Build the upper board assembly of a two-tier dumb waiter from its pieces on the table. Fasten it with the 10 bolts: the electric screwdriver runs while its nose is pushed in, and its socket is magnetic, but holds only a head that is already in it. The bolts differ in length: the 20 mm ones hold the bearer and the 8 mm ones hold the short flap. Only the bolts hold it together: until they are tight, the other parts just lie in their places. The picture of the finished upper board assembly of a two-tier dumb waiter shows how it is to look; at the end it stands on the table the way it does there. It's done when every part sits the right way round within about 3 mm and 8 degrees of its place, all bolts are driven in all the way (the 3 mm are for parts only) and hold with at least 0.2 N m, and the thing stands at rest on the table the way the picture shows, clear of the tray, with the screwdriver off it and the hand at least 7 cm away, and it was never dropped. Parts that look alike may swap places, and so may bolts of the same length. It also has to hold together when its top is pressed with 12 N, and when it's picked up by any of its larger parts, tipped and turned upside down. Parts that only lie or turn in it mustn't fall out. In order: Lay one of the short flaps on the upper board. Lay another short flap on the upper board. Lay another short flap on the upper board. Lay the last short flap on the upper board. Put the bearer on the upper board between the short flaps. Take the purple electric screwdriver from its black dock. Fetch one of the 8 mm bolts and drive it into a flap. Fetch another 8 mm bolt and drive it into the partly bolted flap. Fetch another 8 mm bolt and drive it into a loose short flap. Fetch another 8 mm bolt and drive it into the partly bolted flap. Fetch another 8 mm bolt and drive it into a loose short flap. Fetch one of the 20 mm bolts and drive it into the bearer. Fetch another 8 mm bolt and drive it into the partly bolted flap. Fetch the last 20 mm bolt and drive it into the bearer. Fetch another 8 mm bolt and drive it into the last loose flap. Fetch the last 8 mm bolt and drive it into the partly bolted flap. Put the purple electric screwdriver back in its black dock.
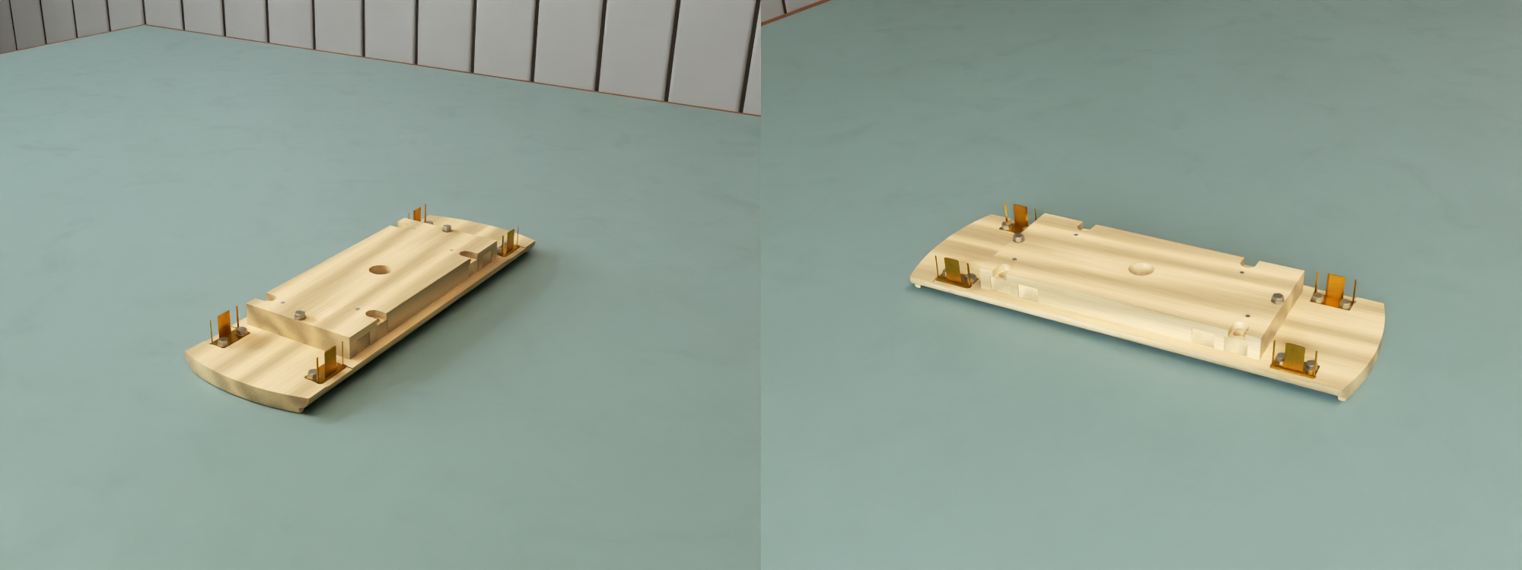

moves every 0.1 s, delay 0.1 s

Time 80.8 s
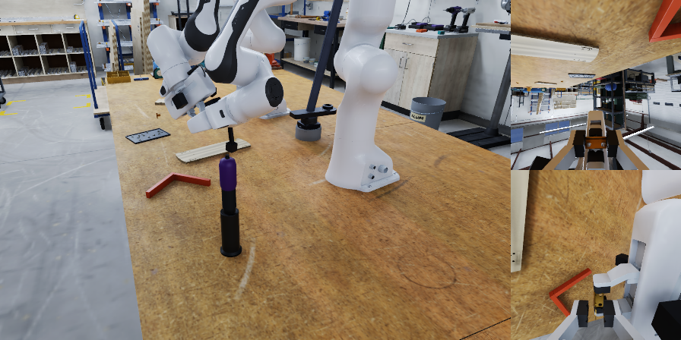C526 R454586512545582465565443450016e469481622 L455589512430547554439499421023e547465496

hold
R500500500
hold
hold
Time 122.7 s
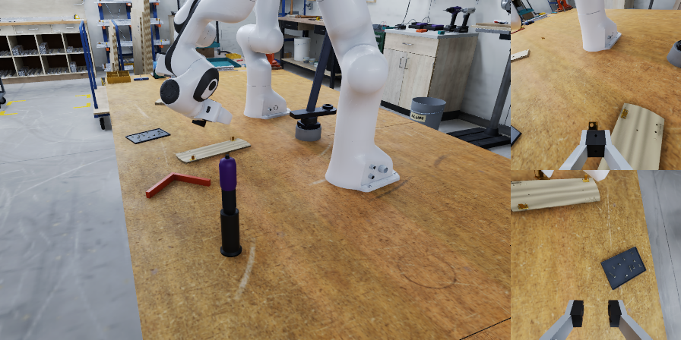C526 R418587617493586449411471464035e498463666 L463603562535560572583515447000e517480508

R489511551507482510500 L546525490479522508500
R492512551508481511500 L544525489481521506500
R495513550508480510500 L539524488484519504500e510497516
R497513550508479510500 L531523491487516503500
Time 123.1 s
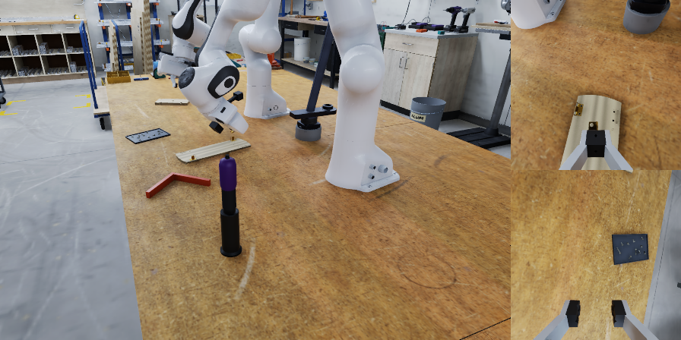C526 R416592636494589455429465439035e497463668 L479612558545577546565506425000e523477514

R499513551508478510500 L522521495490512502500
R500512551508478509500 L512518497494507501500
R501511549508479508500 L504513499
R501511547508479508500 L501508500
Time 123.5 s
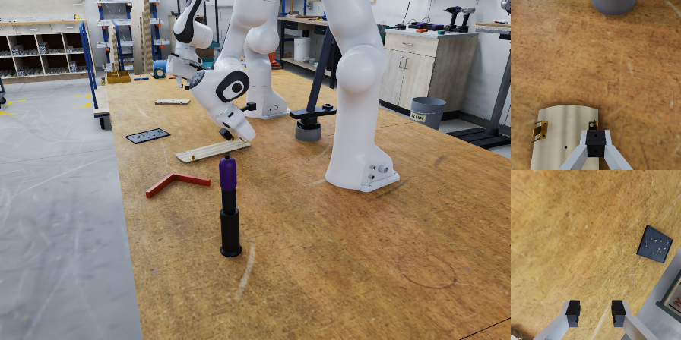C526 R416597658495593464459465416035e494463670 L485620556548581533556500417000e521479518

R501511546508479507500 L500504500
R501511548508478507500 L500502500
R501512551507477506500
R501513552507477506500
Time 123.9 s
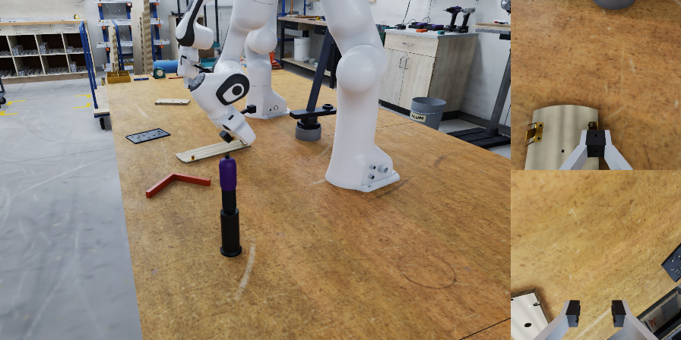C526 R417601679497596472495472404035e489464672 L485621556548581533556500417000e521480518

R502514551508478505500
R503513550508480504500
R503512550507480504500
R502511550506479504500
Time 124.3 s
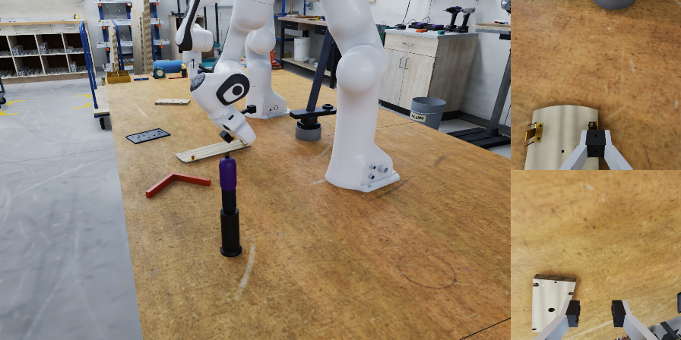C526 R419607701498598480529482406035e479466673 L485621556548581533556500417000e521480518

R503511550507479503500
R507510550507480502500
R511510549506480502500
R514509550506480502500
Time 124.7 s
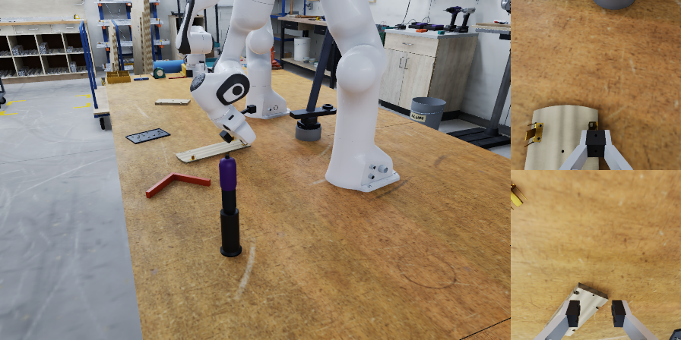C526 R422611723499599488558491419035e468470675 L485621556548581533556500417000e521480518

R517509550506480502500
R518510549506480501500
R518511544506482500500
R516509537505485500500
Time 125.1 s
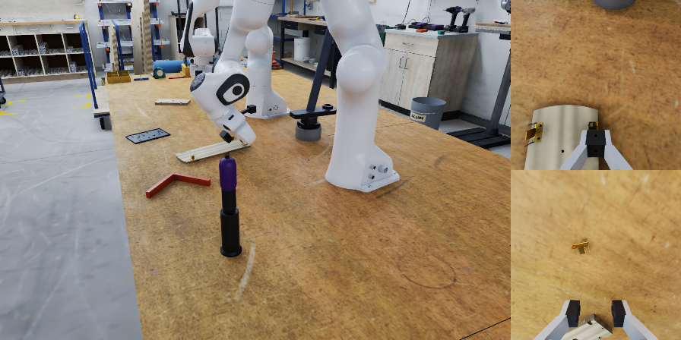C526 R430615743500600496580497440035e461474683 L485621556548581533556500417000e521480518

R514506529504489500500
R510504519503493500500
R506502510502496500500
R503501504
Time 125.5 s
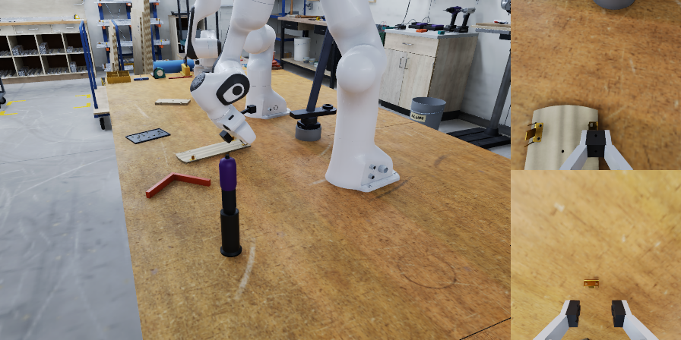C526 R435617752501600500587499451035e459477687 L485621556548581533556500417000e521480518

hold
hold
hold
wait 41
R498504501 L500501500
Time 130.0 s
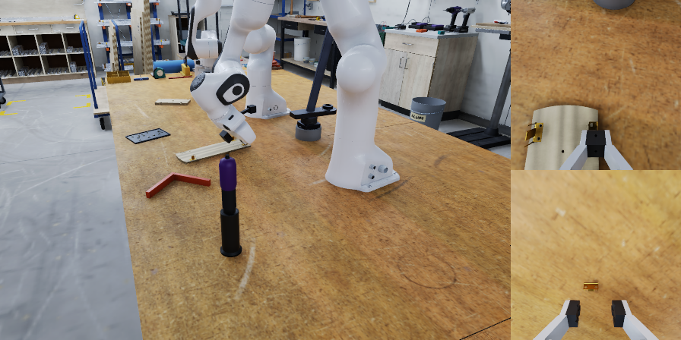C526 R435617752501600500587500451035e459477688 L485621556548581533556500417000e521480518

R497509501 L499502501
R496513502 L499503501500499500500
R496514503500501501500 L499503501
R497514502 L499503500500499500500
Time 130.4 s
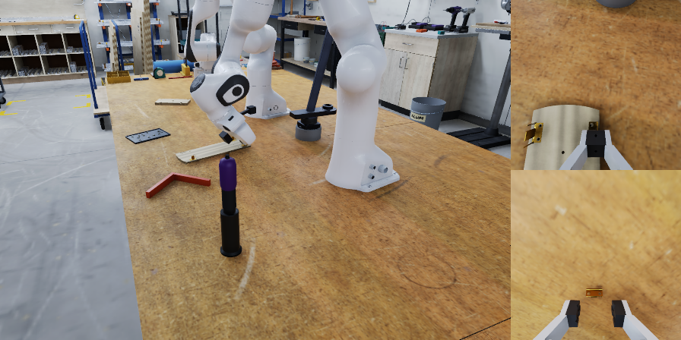C526 R434622753500600500587500451035e455480691 L485622557548581533557500418000e520480518

R499512501 L499502500
R499509500 L499501500
R501506500
R500503500 L498501500
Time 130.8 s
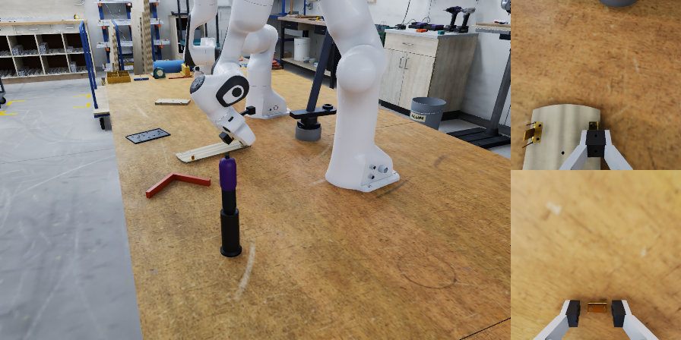C526 R433627753500600500587500450035e453483693 L484622557548581534557500418000e519481518

R501502500
R500502499 L499501499
R501502500
L500501500
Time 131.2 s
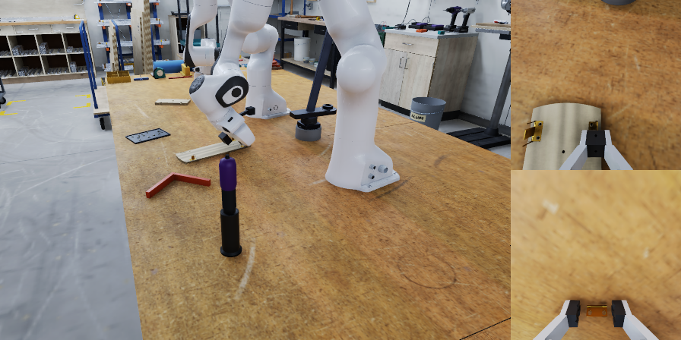C526 R433627753500600500587500450035e453484694 L484623557548581534557500418000e519481519

hold
hold
R500500499500500500465
L501500500
hold
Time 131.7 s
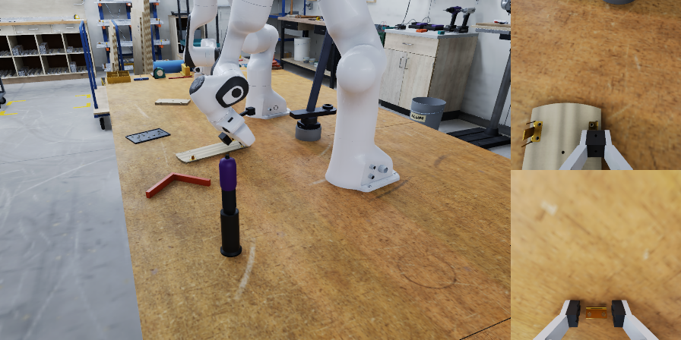C526 R434628753500600500587500450028e453484694 L484623557548581534557500418000e519481519

hold
hold
L500501500
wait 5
R500498501
R500496500
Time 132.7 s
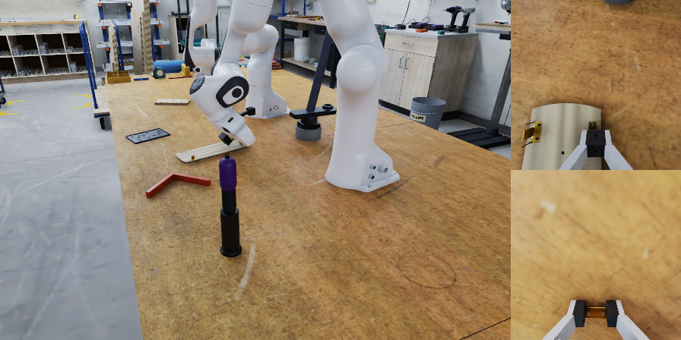C526 R434628753500600500587500450022e453484694 L484623557548581534557500418000e519481519

R500490499e502494491
R500484499
R499483500
R500488500
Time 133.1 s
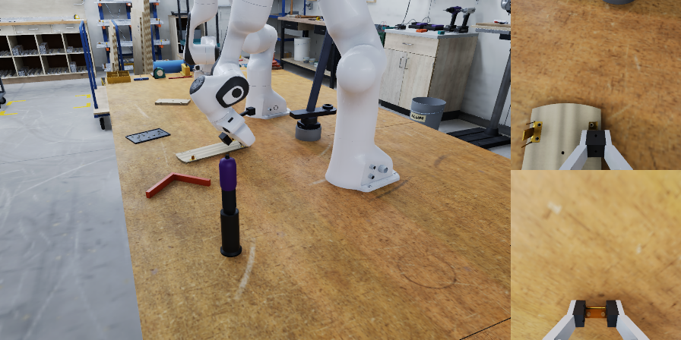C526 R434622753500600500587500450022e456480690 L484623557548581534557500418000e519481519

R500494499
R500497500
hold
R500500500
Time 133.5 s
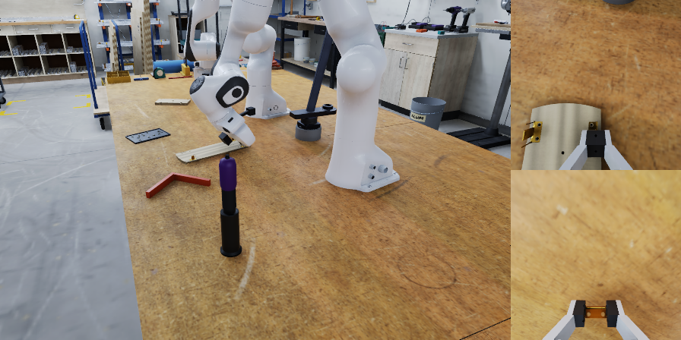C526 R434620753500600500587500450022e457479689 L484623557548581534557500418000e519481519

hold
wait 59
L500501500500500500514
R500499499 L500501500500500500512
R500497497499499499500
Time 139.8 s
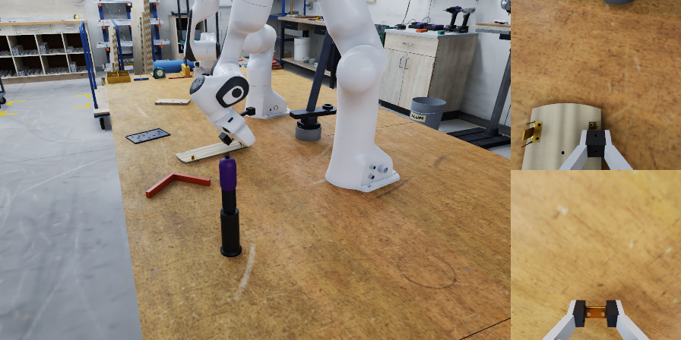C526 R434620753500600500587500450022e457479689 L484623557548581534557500418008e519481519

R499494490498498499500
R499492481497497499500 L500500500
R499491470495496498500
R498491459493494497500
